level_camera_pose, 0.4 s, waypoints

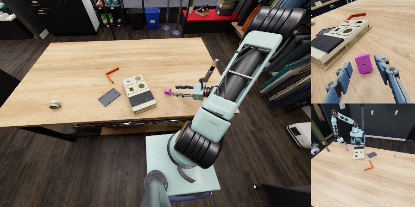R 152 594 451, -83 41 38, 42 0 91, 54. Base. Camera 1427, 0 87 50, 100 0 0
R538648363417541538542500591054 B500500500

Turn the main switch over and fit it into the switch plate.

R538652363415536539542500591054
